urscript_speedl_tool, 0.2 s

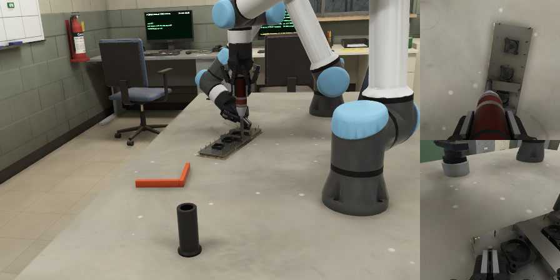R 113 427 1516, 55 50 -67, -77 0 -63, 2. L 89 267 1355, -1 100 1, -93 -1 35, 36. Camera 463, -2 31 95, 100 5 0

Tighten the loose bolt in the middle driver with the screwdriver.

speedl(in_tool([0.000, 0.000, 0.000, 0.00, 0.00, 0.00]), a=5) # right
rq_move(253) # right
speedl(in_tool([0.000, 0.000, 0.000, 0.00, 0.00, 0.00]), a=5) # left
rq_move(175) # left
